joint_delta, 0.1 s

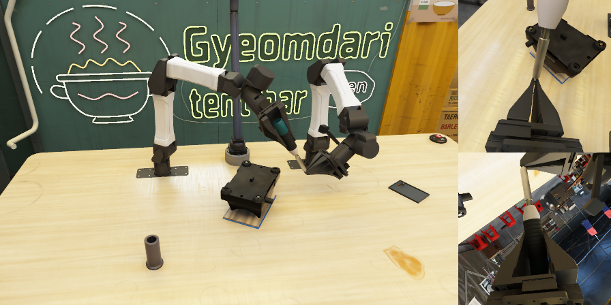R joints 61 4 94 19 116 45, 342 102 262, 78 48 -40, -26 83 49, 31. L joints -8 -9 130 44 38 96, 340 176 150, 26 -76 -60, -96 -20 -17, 3. Camera 1266 -185 761, -86 10 -49, 12 99 1

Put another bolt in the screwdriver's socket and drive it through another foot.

R500500500499500500489 L500500500500500501497
